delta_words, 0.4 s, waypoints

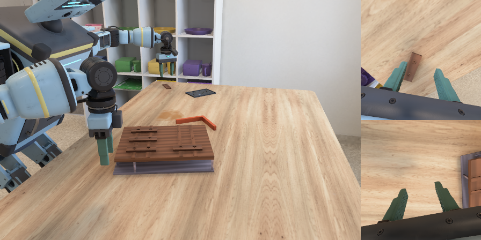R -189 376 694, 0 100 0, -4 0 100, 54. L -83 434 1779, -1 100 0, -90 -1 -44, 54. Base. Camera 1286, 0 38 93, 100 1 0

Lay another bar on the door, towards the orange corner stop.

R right 1 up 2 tipaway 0 L left 6 down 18 away 46 cw 7 B500500500
